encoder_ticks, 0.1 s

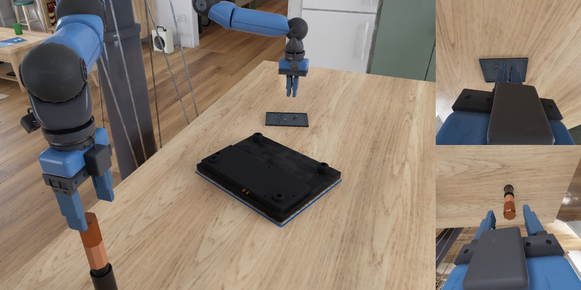R joints 44 36 61 0 -97 -59, 487 -604 250, 0 0 -100, 26 -96 0, 62. L joints 16 -2 85 -1 -83 89, 404 307 81, 0 0 -100, 97 26 0, 9. Torso joints 840. Base. Camera 923 -855 638, -51 69 -52, 82 58 -4
2546,2458,2738,2049,945,1376,62,2226,2023,3018,2042,1103,3063,9,840,0,0,2048

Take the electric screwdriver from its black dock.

2552,2451,2740,2049,950,1353,62,2226,2022,3019,2042,1104,3063,10,840,0,0,2048
